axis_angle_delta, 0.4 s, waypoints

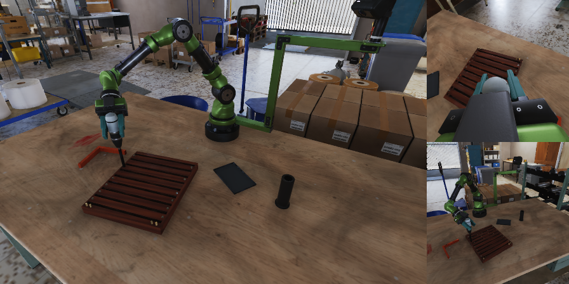R 476 -153 194, 57 58 -58, 71 -71 0, 41. Camera 871 459 586, -72 -42 -54, -51 86 1

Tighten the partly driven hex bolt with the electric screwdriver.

position: 0.0 0.1 -0.2; rotation: 0.99 0.14 0.05 0.4; gripper: 3.2
